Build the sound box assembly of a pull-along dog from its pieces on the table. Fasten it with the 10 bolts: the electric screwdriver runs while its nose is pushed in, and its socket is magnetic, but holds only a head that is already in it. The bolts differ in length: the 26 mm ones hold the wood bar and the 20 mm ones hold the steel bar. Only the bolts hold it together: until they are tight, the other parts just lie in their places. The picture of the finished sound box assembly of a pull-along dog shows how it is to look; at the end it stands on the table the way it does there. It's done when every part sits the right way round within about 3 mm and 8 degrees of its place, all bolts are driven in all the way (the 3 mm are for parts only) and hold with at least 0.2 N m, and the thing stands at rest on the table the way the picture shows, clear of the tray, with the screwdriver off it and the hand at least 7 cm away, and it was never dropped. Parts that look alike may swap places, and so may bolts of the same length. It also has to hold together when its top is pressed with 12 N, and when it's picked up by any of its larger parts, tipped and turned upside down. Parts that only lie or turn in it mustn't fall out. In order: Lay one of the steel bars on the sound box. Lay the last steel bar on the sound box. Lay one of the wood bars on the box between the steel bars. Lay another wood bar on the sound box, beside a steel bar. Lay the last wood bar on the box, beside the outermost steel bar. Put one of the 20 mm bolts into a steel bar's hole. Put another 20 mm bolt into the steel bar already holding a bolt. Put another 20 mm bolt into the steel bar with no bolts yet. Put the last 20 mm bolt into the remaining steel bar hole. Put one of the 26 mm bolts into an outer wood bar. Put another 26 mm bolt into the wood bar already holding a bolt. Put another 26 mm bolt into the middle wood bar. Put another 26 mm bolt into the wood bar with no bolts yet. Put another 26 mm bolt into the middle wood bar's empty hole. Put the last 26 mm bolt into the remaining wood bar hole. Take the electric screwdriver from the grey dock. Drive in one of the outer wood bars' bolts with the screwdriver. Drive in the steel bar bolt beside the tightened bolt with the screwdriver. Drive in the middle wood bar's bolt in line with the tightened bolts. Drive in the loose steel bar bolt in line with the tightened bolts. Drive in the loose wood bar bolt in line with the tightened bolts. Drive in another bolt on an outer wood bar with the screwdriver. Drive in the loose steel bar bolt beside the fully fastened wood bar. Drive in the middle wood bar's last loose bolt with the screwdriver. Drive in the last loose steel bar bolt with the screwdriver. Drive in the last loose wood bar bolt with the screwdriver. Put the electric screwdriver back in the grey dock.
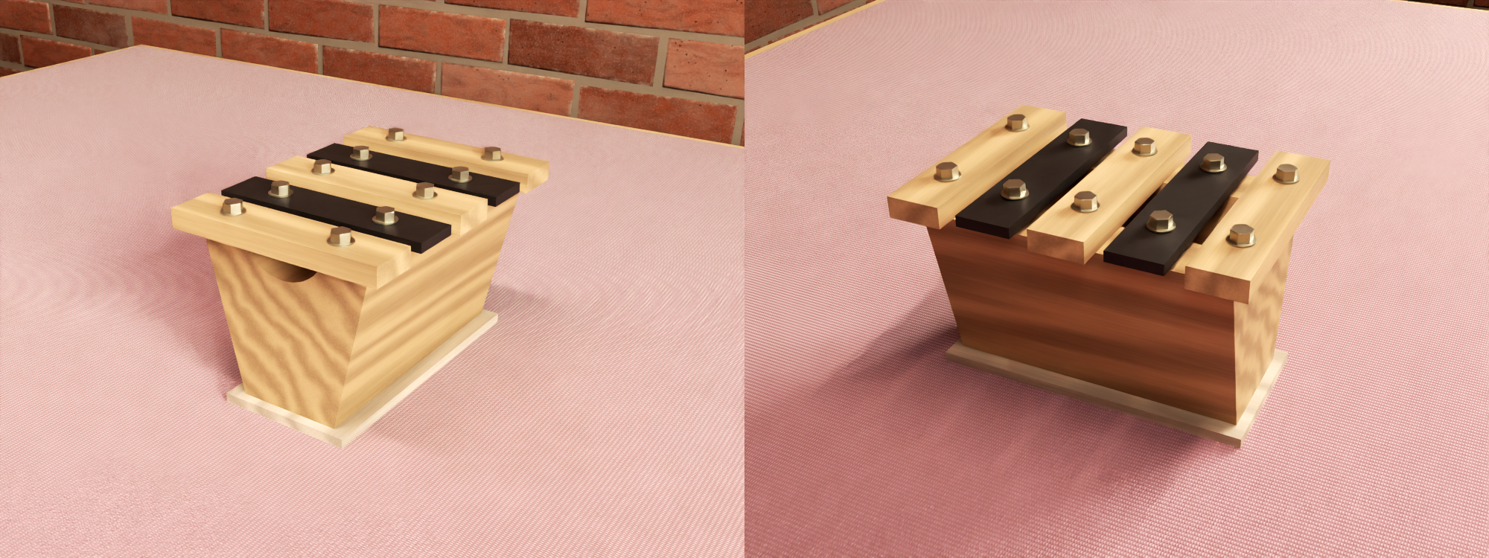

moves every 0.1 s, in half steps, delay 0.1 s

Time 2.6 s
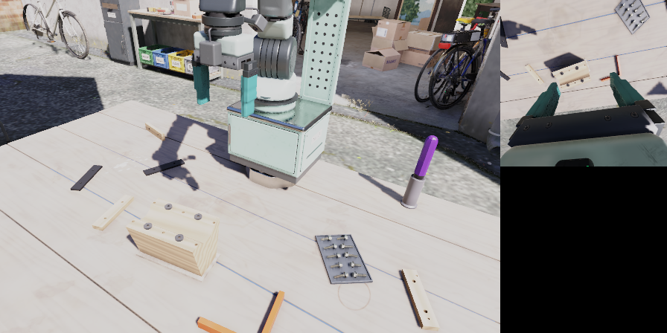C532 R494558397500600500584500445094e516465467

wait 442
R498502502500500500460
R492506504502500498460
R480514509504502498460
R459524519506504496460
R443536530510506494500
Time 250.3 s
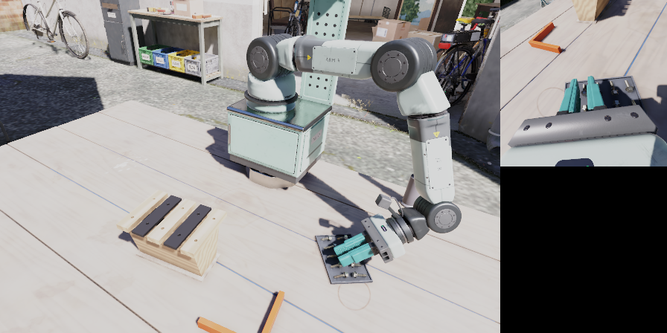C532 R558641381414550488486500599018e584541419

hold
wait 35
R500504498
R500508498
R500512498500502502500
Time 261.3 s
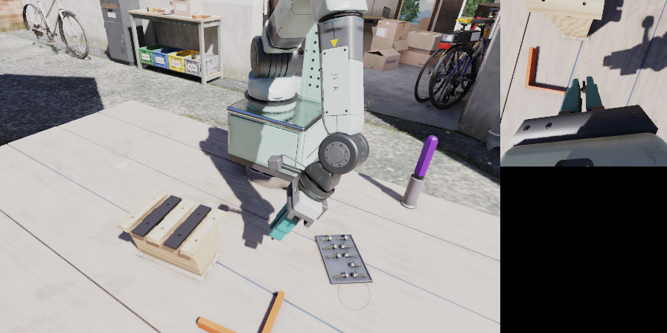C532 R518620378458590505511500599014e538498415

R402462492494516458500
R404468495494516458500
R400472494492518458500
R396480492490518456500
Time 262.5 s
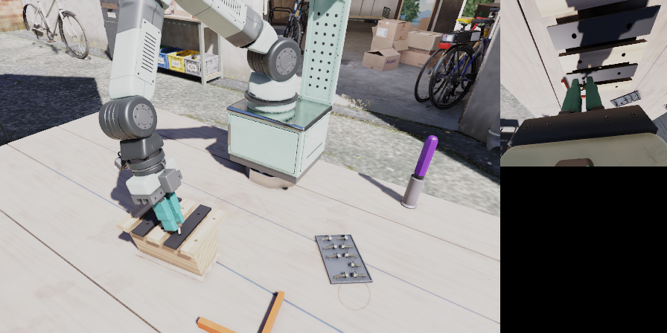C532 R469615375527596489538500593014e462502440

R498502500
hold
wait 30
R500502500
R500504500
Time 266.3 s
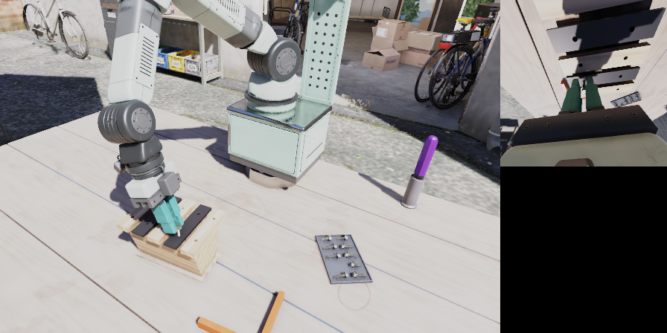C532 R468616376528595489538500593014e461504440

R500512500
R502510500
R502508500
hold
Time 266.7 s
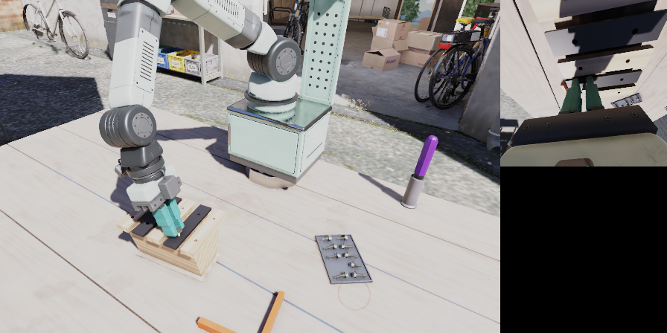C532 R468619376528595488538500593014e461505439

hold
R500500500
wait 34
R500500500500500500515
R500500500500500500504
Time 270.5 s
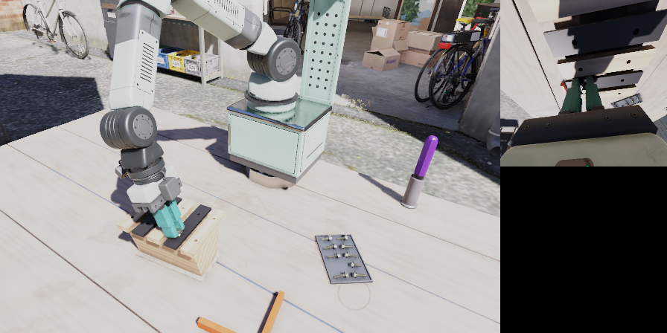C532 R468619376528595488538500593014e461505439

hold
hold
hold
hold
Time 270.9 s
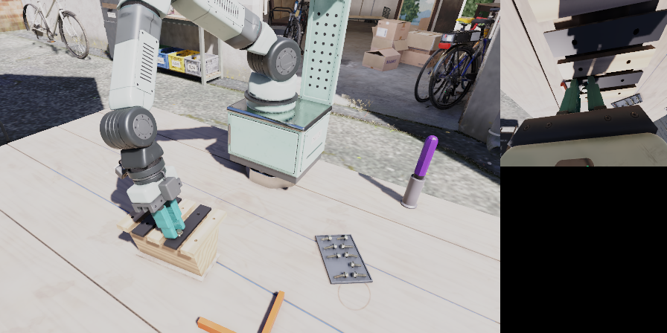C532 R468619376528595488538500593018e461505439

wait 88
R500496500
R502488500
R504476500
R508468500502500502500
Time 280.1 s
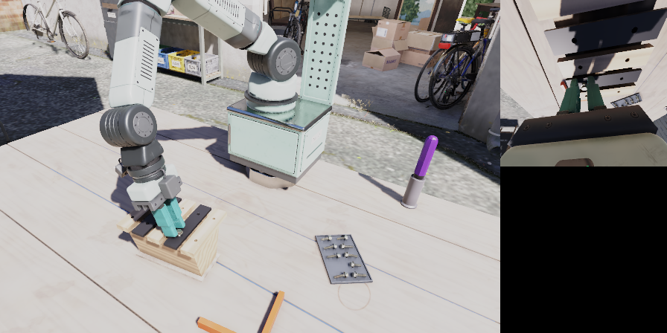C532 R469617376528595488538500593018e461504439

R522468501504498508500
R540474503505494514500
R566488506509490522500
R586498509513488528500
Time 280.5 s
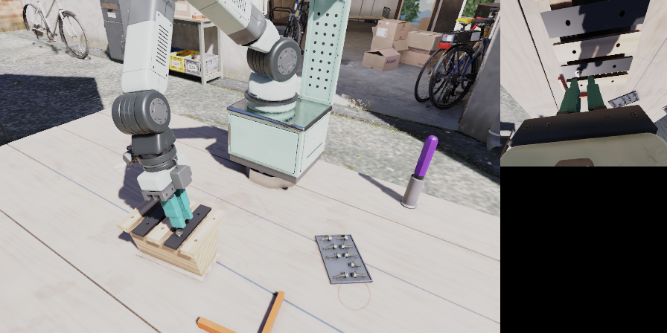C532 R474612376521597492535500593018e467498439

R598510512515486533500
R599516516513486534500
R605522518513484536500
R603526522513486536500
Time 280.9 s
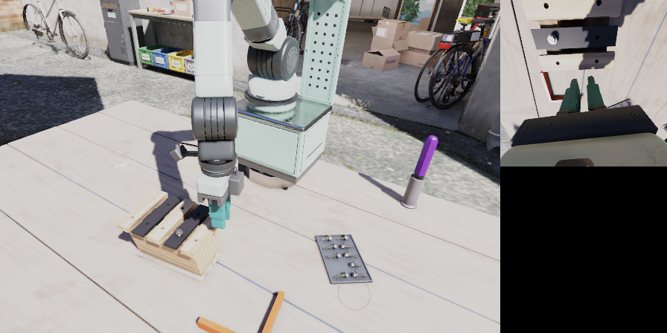C532 R495614378498600503526498596018e491491428

R601530526511486536500
R601532532509484536500
R599532534509484538500
R597532534509484538500
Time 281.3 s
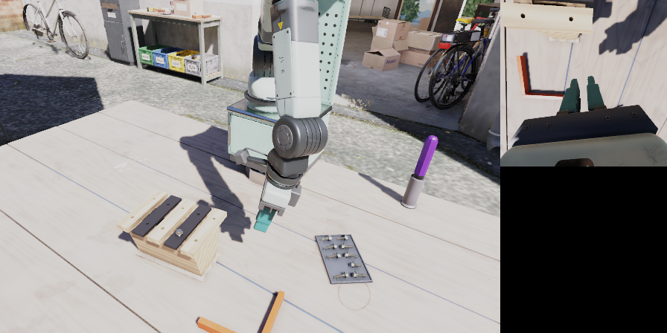C532 R515620384472596509517496599018e520492418

R597536536509484538500
R591536537507484538500
R591540541505482538500
R585540541505482538500
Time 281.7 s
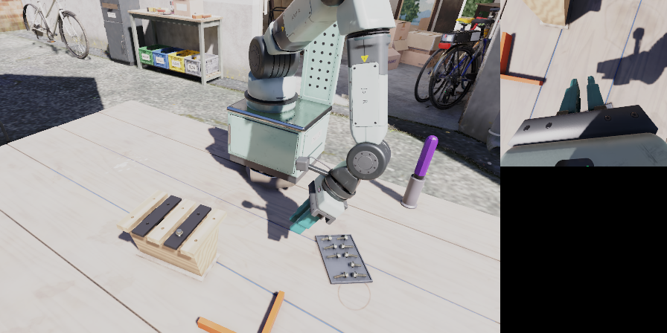C532 R535627391446584510507493600018e549502415

R582542543503482536500
R577542541503484534500
R561540532501488528500
R545536526501490520500e565566524
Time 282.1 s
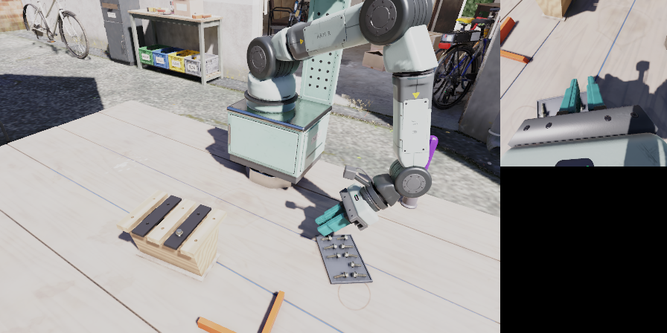C532 R552636399426567504497491600018e573518418

R525526515500494512500
R514516507
R504506500
hold
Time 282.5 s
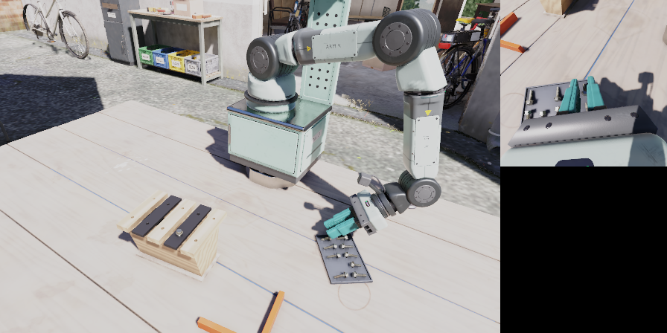C532 R557641401421561501494490599018e583529422

hold
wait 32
R500502500
R500508500
R500514502502500502500
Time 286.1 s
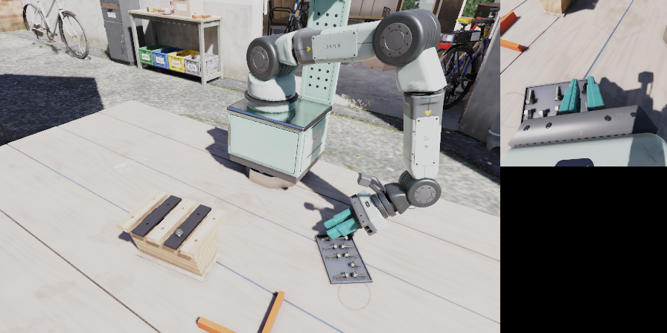C532 R557641401421561501494490599018e583529422

R498518502
R500516500
R500514498
R502508500
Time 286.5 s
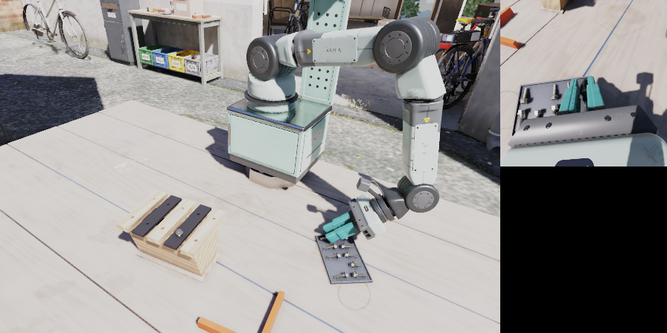C532 R557644402420561502494489599018e583532421

hold
hold
R500500500500500500482
hold
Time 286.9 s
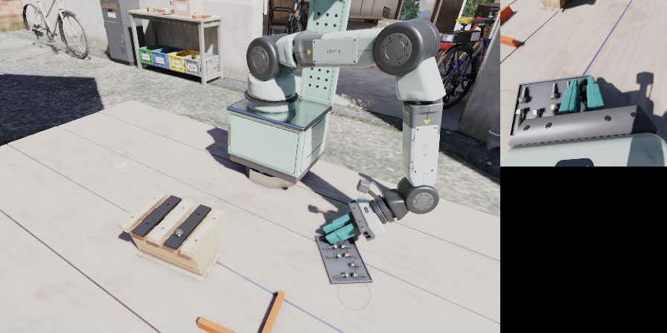C532 R557645402420561502494489599018e584533421

hold
hold
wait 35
R500496500
R500490500
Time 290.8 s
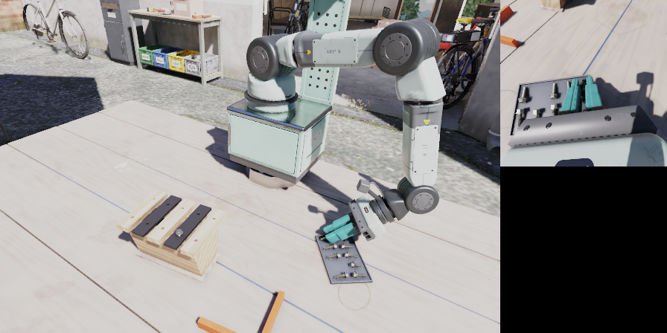C532 R557645402420561502494489599014e584533421

R498480500
R496468498500500498500
R486458491500504492500
R473452485501508484500
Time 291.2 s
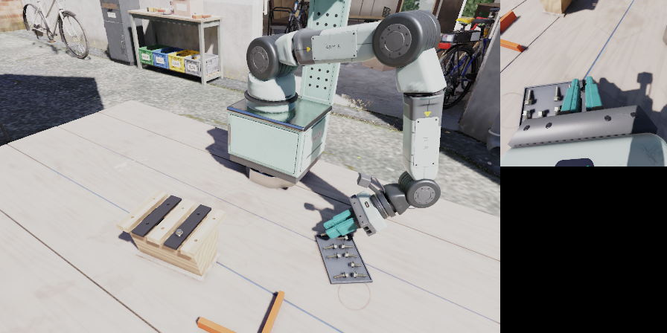C532 R556640401421562502494490599014e583529421

R453454476499514474500
R435456468497518466500
R423460467497520460500
R413460465498520456500
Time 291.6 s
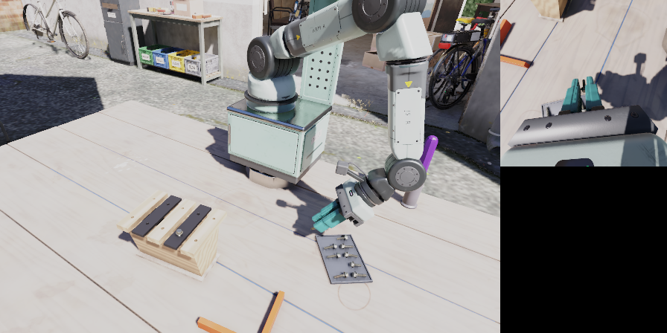C532 R545631396435576508502492600014e569513418

R411462471496520454500
R409462473494520456500
R405460479492520456500
R407462483492520456500
